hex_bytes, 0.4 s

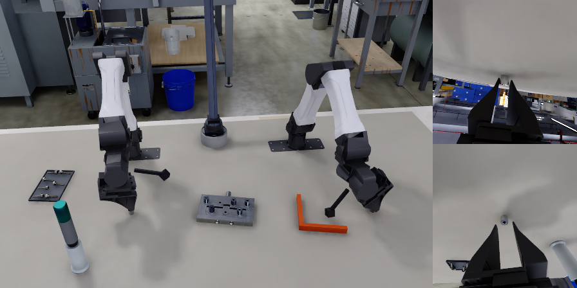R -261 808 837, -18 98 -6, 32 0 -95, 31. L 456 831 839, 75 65 8, -11 0 99, 21. Camera 847, -1 58 81, 100 1 0

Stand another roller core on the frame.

8008008008008008009777F37ED7FB80B7FD7F2D6E
